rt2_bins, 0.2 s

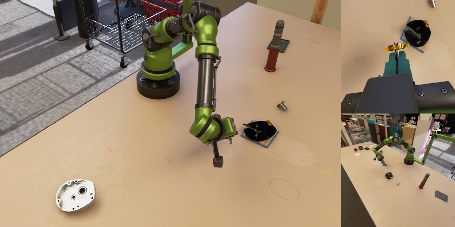R 393 -122 82, -5 73 -68, 69 52 50, 7. Camera 749 -820 841, -48 57 -66, 77 64 0

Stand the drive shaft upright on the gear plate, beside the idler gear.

0 119 134 133 129 112 179 255
